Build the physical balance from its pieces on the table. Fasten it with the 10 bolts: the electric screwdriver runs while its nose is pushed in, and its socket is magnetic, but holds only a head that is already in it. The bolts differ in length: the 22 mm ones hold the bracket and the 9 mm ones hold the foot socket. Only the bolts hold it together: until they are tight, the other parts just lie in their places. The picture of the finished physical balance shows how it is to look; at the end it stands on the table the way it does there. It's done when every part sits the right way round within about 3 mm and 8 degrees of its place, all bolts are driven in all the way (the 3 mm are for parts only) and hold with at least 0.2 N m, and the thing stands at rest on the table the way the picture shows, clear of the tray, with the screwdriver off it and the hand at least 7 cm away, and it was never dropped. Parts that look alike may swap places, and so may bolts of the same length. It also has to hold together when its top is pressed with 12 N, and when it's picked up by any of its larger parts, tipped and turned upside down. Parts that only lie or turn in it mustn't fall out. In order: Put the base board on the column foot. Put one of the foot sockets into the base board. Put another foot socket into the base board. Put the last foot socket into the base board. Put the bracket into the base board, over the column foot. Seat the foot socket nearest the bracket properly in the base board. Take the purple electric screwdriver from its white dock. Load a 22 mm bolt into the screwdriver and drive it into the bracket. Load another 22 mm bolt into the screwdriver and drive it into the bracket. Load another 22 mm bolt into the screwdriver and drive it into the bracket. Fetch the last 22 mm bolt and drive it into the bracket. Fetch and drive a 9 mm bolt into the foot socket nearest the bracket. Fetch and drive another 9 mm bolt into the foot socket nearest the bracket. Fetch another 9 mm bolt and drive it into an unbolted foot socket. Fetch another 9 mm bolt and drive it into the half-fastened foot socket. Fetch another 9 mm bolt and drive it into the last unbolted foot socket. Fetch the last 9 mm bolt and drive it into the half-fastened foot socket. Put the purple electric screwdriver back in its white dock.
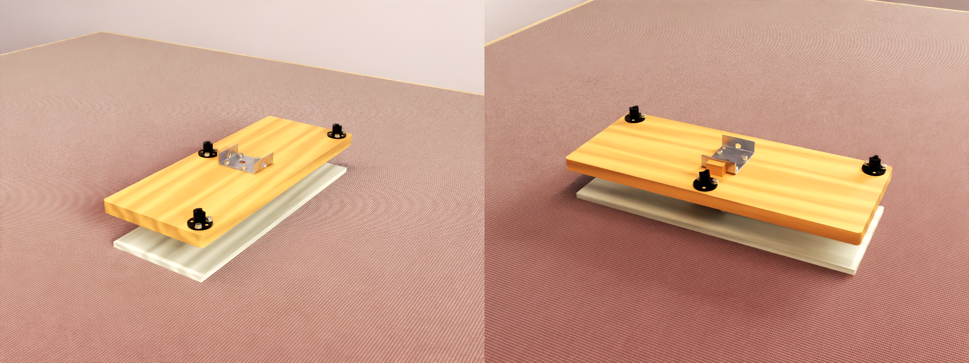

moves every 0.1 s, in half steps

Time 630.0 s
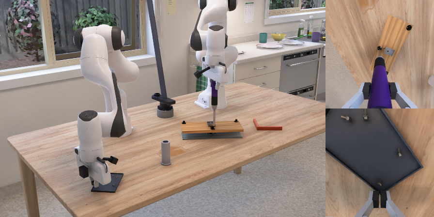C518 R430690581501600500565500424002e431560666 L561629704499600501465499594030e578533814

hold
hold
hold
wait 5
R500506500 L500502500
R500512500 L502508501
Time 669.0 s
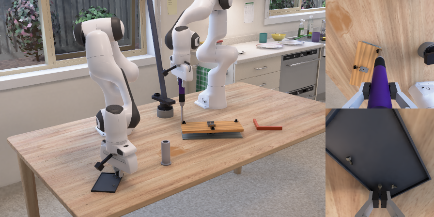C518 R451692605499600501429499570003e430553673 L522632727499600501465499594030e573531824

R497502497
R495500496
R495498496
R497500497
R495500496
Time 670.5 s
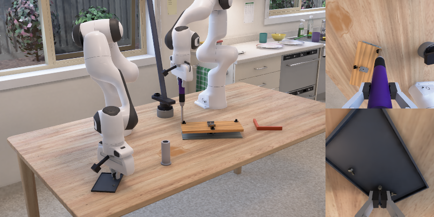C518 R448692602499600501429499570003e429554672 L522631727499600501465499594030e573531824

R497500497
R495500496
hold
R497500497
R497500497
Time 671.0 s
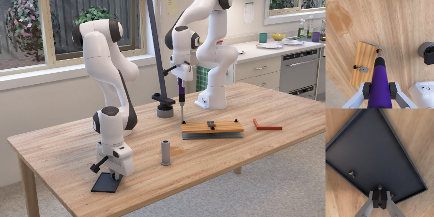C518 R447692601499600501429499570003e428554672 L522631727499600501465499594030e573531824

R495500496
R497500497
R496500498
R499498502
R501496503
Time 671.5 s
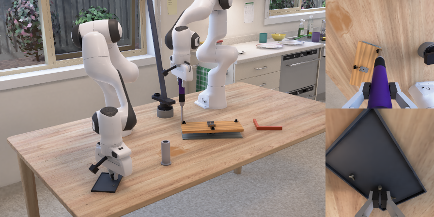C518 R446692601499600501429499570003e428555672 L522631727499600501465499594030e573531824

R505494504
R503494503500500500505
R504496502
hold
hold
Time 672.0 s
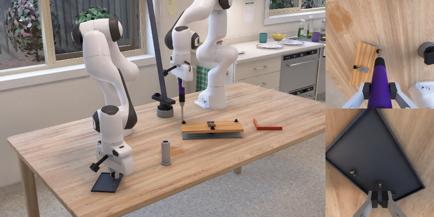C518 R447691601499600501429499570007e428554672 L522631727499600501465499594030e573531824

hold
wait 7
R498502499500498500500
R498504499500494500500
R497506501
R500506500
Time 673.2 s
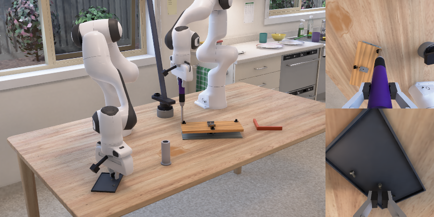C518 R446692601499600501427499568007e428554672 L522631727499600501465499594030e573531824

R500506500
hold
R500504500
R500504500
hold
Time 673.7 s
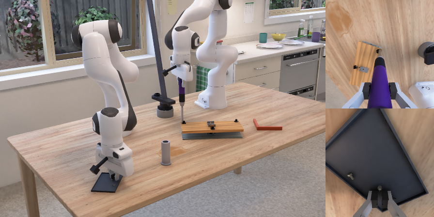C518 R446693601499600501427499568007e428555671 L522631727499600501465499594030e573531824

R500500500
hold
hold
hold
hold
hold
R500502500
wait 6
R500500500500500500493
L500500500
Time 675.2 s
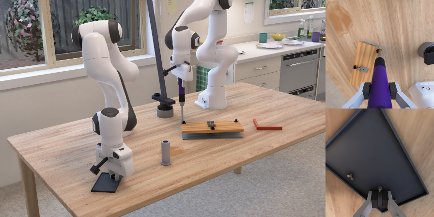C518 R447694601499600501427499568004e428555671 L522631727499600501465499594030e573531824

L500502500
L500502500
hold
L500502500
R500496500
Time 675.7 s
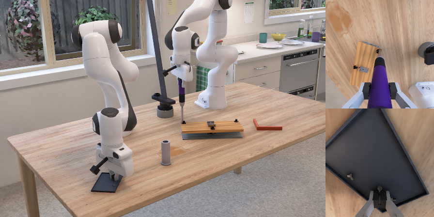C518 R446694601499600501427499568002e428555671 L522632727499600501465499594030e573531824

R500490500
R500482500
R498472499
R497472497
hold
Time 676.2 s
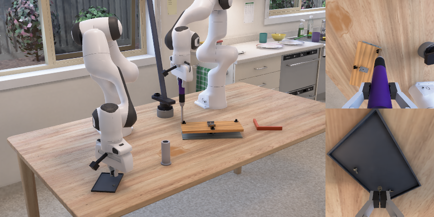C518 R446688601499600500427499568002e428552674 L522632727499600501465499594030e573531824

R499498502
hold
hold
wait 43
R502492501 L499502502
R504478506501506498500 L500502504
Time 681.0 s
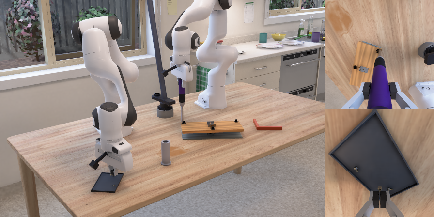C518 R446688601499600501427499568002e428551675 L522632727499600501465499594030e573531824

R513466519502518495500 L501502507
R529464539509538491500
R539466555512552488500 L500502500
R544468563515558487500 L501502492
R543470565516560488500 L501502487
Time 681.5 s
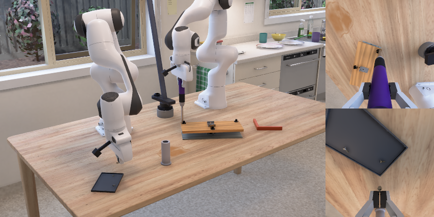C518 R454679612509599506456499590002e430543685 L522632727499600500465499594030e573531824

R543472565521560487500
R543474565523558488500 L499502497
R546476569524558491500 L496502505
R547482571526558492500 L493502506
R547486571527558492500
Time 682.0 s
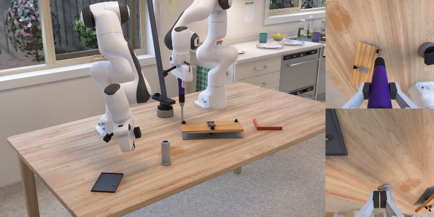C518 R466672630525596515510482598002e436536697 L521632727500600501465499594030e573531823

R545490570529556493500 L500502500
R548492569529556493500 L508502501
R548496569531556494500 L513502501
R548498569535554496500
R548498569536552498500 L503502499
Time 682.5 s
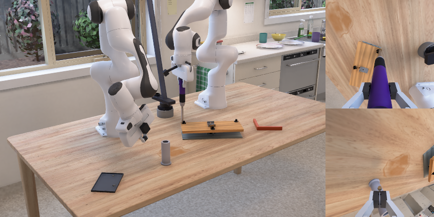C518 R479670648540589524555456571002e442533706 L523632727498600500465499594030e574531824

R547496571538552499500 L497502501
R549496572538550499500 L496504500
R548496569539548500500 L497506501
R548496569541548501500 L500508500
R548496569543548502500 L500508500
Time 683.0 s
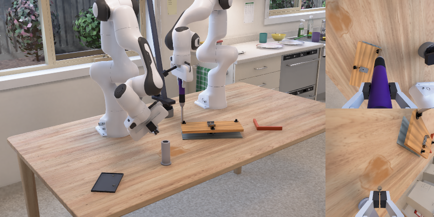C518 R492669667553579532578440519002e446532713 L522632727499600500465499594030e573531824

R549498572545546502500 L500508500
R550496570545544502500 L500508500
R548496569546542505500 L500508500
R548496569548540506500 L500508500
R548496569550538505500
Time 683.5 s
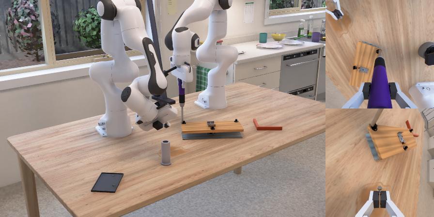C518 R505669685564567538576448461002e449532718 L522633727499600501465499594030e573531823

R547494567550538505500
R547496567551536507500
R548504569553534508500
R550514566553530508500 L500504500
R548526559549526509500e502530392 L500498500
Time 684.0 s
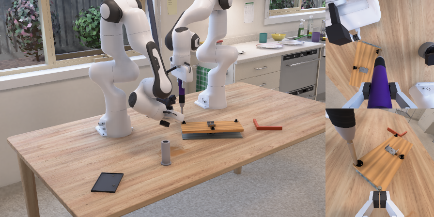C518 R517669703574552543559483421002e452533712 L522633727499600501465499594030e573531823

R543534545537520505500 L500496500
R535536529519510502500
R521532516 L500500500
R510520507
R505510504
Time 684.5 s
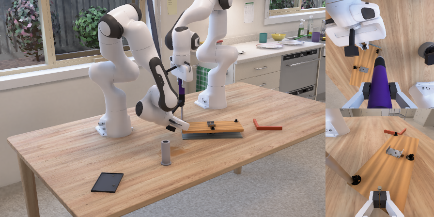C518 R525678710576546545552499414002e453543689 L522632727499600500465499594030e573531824

R501506503
R500506500
R500504500
hold
R500502500
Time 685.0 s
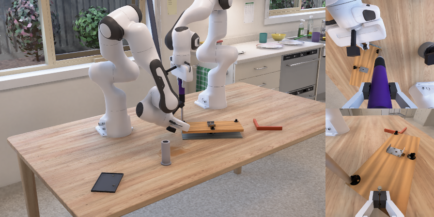C518 R525679710576547545552499414002e454544687 L522632727499600500465499594030e573531824

hold
R502502501
R502502501
hold
R500502500
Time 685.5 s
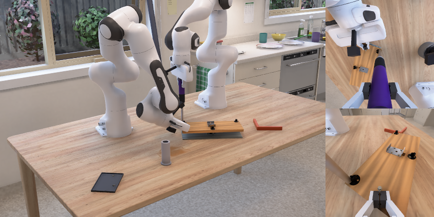C518 R526679710576546545552499414002e454545686 L522632727499600500465499594030e573531824

hold
R500504500
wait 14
L500502500
L500504500
L500506500
L500508500
L500510500
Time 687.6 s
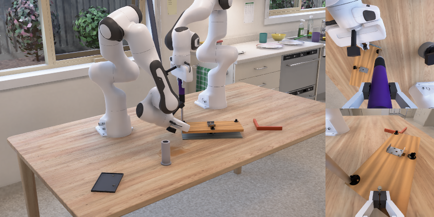C518 R526679710576546545552499414002e454545686 L522632727499600501465499594030e573531823

L500510500
hold
hold
L502508501
hold
